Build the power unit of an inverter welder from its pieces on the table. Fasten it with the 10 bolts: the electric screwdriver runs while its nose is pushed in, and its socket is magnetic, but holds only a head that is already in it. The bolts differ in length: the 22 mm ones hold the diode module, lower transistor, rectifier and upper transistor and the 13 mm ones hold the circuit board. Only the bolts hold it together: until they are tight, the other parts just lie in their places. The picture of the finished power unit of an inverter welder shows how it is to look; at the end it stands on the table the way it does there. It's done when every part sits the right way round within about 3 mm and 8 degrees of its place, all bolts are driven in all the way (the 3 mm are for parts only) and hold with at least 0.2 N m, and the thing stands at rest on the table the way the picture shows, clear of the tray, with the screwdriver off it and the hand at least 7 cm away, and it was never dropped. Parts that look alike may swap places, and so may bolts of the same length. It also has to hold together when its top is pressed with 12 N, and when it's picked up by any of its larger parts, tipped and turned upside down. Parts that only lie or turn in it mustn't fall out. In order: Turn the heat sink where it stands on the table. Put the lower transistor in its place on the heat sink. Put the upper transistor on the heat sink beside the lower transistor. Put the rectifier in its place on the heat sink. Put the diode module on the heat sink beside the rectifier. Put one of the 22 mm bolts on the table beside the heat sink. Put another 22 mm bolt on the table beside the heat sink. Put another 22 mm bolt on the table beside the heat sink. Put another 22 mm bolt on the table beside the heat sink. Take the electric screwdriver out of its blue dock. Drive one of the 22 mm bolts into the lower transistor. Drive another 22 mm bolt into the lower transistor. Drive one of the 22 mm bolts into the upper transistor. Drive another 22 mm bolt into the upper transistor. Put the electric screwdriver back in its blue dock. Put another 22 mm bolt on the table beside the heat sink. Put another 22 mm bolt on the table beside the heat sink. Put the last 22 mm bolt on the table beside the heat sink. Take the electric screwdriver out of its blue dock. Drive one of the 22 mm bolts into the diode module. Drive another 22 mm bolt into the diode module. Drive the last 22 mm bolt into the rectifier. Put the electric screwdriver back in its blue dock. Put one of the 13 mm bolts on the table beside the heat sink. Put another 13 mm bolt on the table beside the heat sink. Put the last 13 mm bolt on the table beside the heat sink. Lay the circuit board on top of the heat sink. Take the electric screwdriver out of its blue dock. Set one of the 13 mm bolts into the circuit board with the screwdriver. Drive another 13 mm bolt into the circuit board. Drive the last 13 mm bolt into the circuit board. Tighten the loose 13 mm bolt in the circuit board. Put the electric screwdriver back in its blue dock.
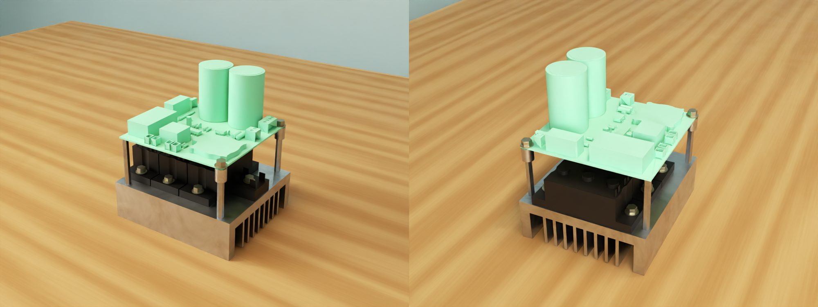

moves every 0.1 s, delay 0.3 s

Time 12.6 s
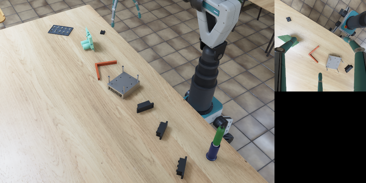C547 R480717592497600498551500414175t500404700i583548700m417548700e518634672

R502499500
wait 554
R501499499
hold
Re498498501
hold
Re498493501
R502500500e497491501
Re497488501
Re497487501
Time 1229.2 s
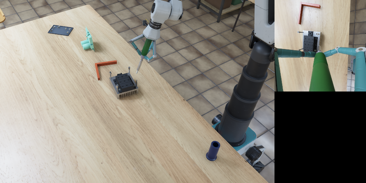C547 R506745534477597492597522491020t500482665i514508665m486507664e554648623

R485494489504504491500
R494496495
R498497498
hold
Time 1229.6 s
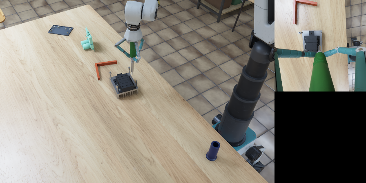C547 R495743528500600499599500483020t500482665i514507665m486507664e541652607

hold
hold
hold
Ri483488488
hold
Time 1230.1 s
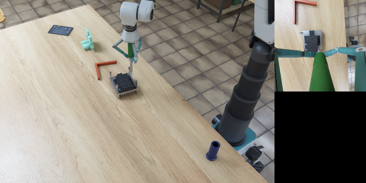C547 R494743527502600501598498482020t500482665i514507665m486507664e539653603

hold
hold
hold
hold
hold
hold
Rm518488487
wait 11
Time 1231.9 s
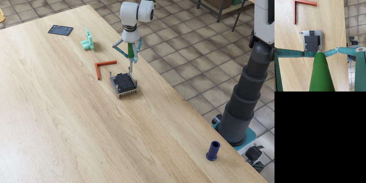C547 R494743527502600501598498482020t500482665i514507665m486507664e539653603

hold
hold
hold
hold
hold
hold
hold
hold
hold
hold
Rm518488488
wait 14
Ri483487487
hold
hold
Ri482488487
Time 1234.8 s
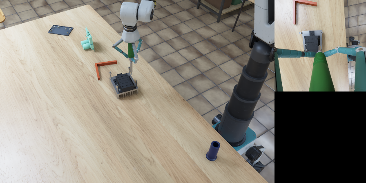C547 R494743527502600501598498482020t500482665i514507665m487507664e539653603

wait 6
Rm517488488
hold
hold
hold
hold
hold
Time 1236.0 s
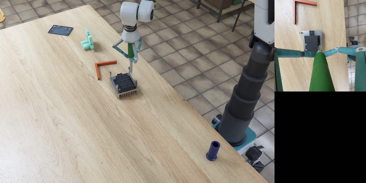C547 R494743527502600501598498482020t500482665i514507665m487507664e539653603

hold
hold
Rm517487489
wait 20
Rm516487489
hold
hold
hold
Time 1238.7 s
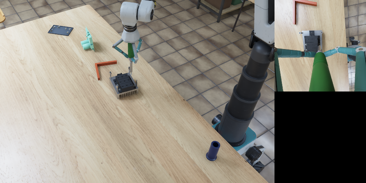C547 R494743527502600501598498482020t500482665i514507665m487507665e539653603

hold
hold
hold
Ri482488486
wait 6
R502500499
R502504499
R502512498499500501500
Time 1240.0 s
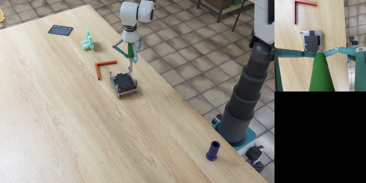C547 R494743527502600501598498482020t500482665i514507665m486507665e539653603

R502518498
R503521498
R503520499
R502515499
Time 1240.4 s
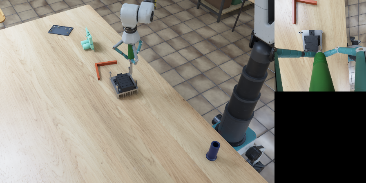C547 R494746527502600500598499482020t500482665i514507665m486507665e539654602

R502510499e499501499
Rm516488490
hold
hold
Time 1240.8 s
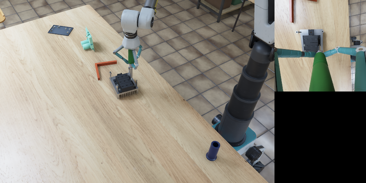C547 R494753527501600500598499482020t500482665i514507665m486507665e539657602

R501498500
hold
hold
hold
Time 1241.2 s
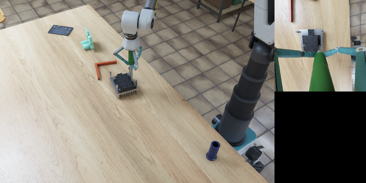C547 R494754527501600500598499482020t500482665i514507665m486507665e539656601

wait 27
Rt500519488
hold
Ri481487486
hold
hold
hold
hold
hold
hold
hold
hold
hold
hold
hold
hold
hold
hold
hold
hold
hold
hold
Ri481487485
hold
hold
hold
hold
hold
hold
hold
hold
hold
hold
hold
hold
hold
hold
hold
hold
hold
hold
hold
hold
Rm516489490
Rm516489491
hold
hold
hold
hold
hold
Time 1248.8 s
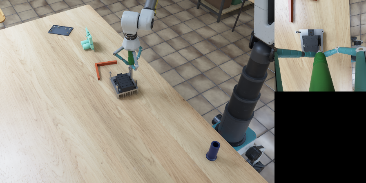C547 R494754527501600500598499482020t500482665i514507665m486507665e539656601

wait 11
R502499500
R502500500
hold
R501500499
R501500499
R502501499
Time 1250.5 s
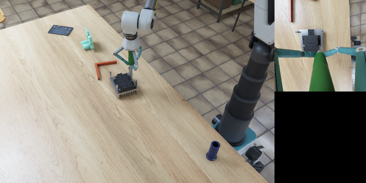C547 R494754527501600500598499482020t500482665i514507665m486507665e539656601

R502501499
hold
hold
hold
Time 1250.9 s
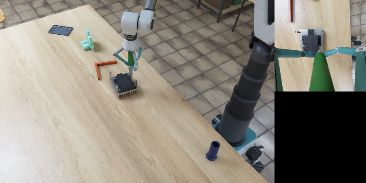C547 R494755527501600500598499482020t500482665i514507665m486507665e539657601

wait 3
R502499500
R502500500
R502502500
R501503500
R501504500
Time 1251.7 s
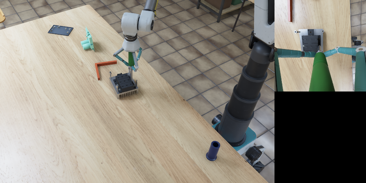C547 R494756526501600500598499482020t500482665i514507665m486507665e539657601

R501504500499500501500
R502504500
R502503500
hold
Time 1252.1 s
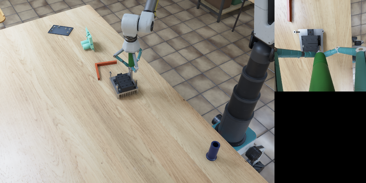C547 R494757527501600500598499482020t500482665i514507665m486507665e539658601

hold
hold
hold
Rt500519487
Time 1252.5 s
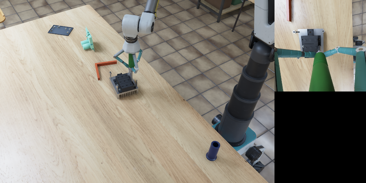C547 R494759527500600499598499482020t500482665i514507665m487507665e539658601

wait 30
Rt500518488
hold
hold
hold
hold
hold
hold
hold
hold
hold
hold
hold
hold
hold
hold
hold
hold
hold
hold
hold
hold
hold
hold
hold
hold
hold
hold
hold
hold
hold
Ri480488485
hold
hold
hold
hold
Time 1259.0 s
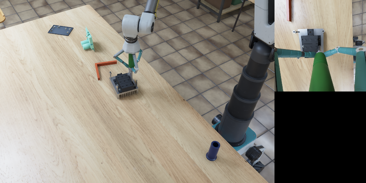C547 R494759527500600499598499482020t500482664i514507665m487507665e539658601

Rt500519488
hold
Rt500518488
hold
hold
Rt500519488
hold
Rt500518488
hold
hold
Rt500519488
hold
R502501500500501500500t500518488
R502502500
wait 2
R502502501500501500500
hold
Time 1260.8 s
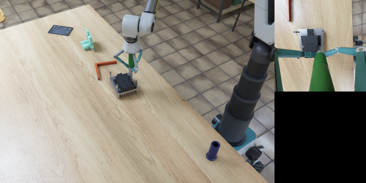C547 R494759527500600499598500481020t500482664i514507665m486507665e539658601

hold
R502501501500501500500
hold
R502502500
R502502500500501500500
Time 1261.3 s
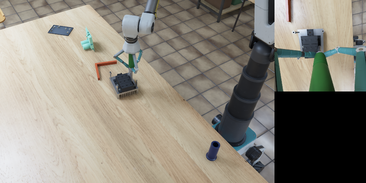C547 R494759527500600499598500480020t500482664i514508665m486507665e539658601

hold
hold
R501502500500501500500
hold
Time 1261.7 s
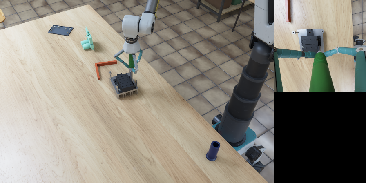C547 R494759527500600499598500479020t500483664i514508664m486507665e539658601

hold
R501502500500501500500
hold
R502503500i480487486
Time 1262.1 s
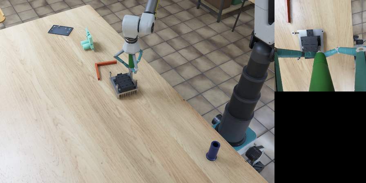C547 R494759527500600499598500478020t500483664i514508664m486507665e539659601

R502503500500501500500
hold
hold
R501502500500501500500
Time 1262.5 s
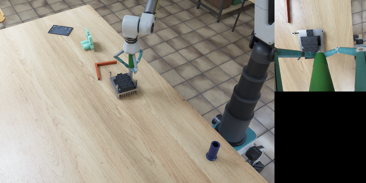C547 R494760527500600499597500478020t500483664i514508664m486507665e539659601

hold
hold
R502502500500501500500
R502503500
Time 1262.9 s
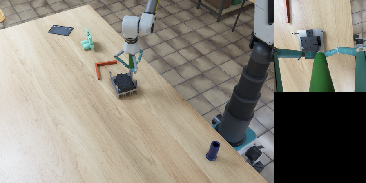C547 R494760527500600499597500477020t500483664i514507664m487507665e539659601

R502503500500501500500
hold
R502502500500501500500
hold
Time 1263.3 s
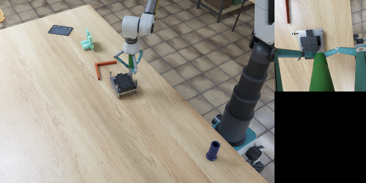C547 R494760527500600499597500476020t500483664i514507664m487507665e539659600

R503503500
R503503500500501500500
hold
Rm516489490
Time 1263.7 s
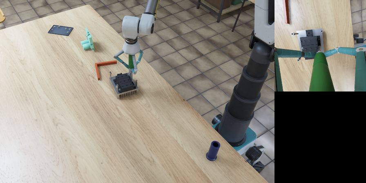C547 R494760527500600500597500475020t500483664i514507664m486507665e539659600

R503502500499501500500
hold
R503502500
R503503500500501499500
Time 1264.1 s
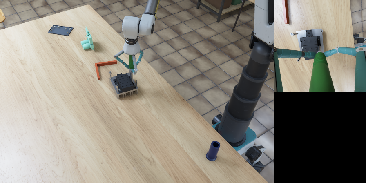C547 R494760527500600500597500474020t500482664i514507664m487507665e539659600

hold
hold
R504502500500501500500
R504502500
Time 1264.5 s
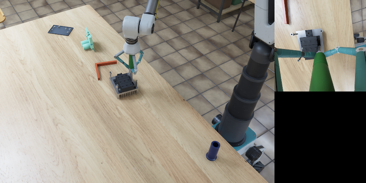C547 R494761527500600499596500473020t500482664i514507664m487507665e539659601

R504503500500501500500
hold
R503503500500501499500
hold
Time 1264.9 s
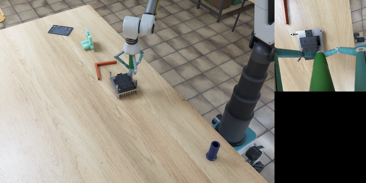C547 R495761527500600499596500473020t500482664i514507664m487507665e539659601

R503502500500501499500
R503502500
R503503500
R503503500500501499500
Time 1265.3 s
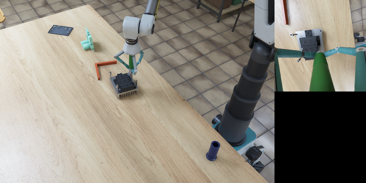C547 R495761527500600499596500472020t500482664i514507664m487507665e539659601

Ri479489486
R504503501500502500500
R501498500500500500500i477492487m512486490
Ri476491486
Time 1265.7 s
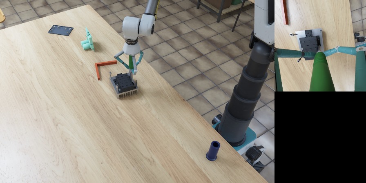C547 R494761526500600499596500471020t500482664i517505664m488508665e539660600

Rt500518489
hold
hold
hold
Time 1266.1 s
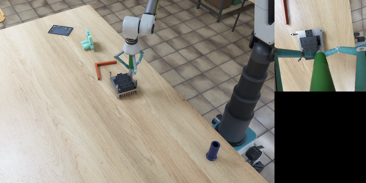C547 R494761527500600499596500472020t500483664i516507665m488507665e539659601

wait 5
Ri477490485
hold
hold
hold
hold
